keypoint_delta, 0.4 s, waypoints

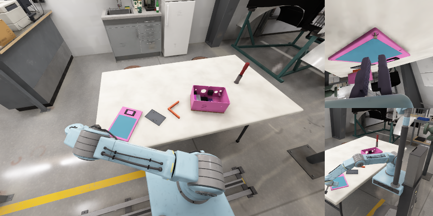R -403 750 402, 37 80 48, -74 -6 67, 15. Base. Camera 1569, 0 78 63, 100 0 0

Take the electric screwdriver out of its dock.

R600461567480515486492498504 B500500500
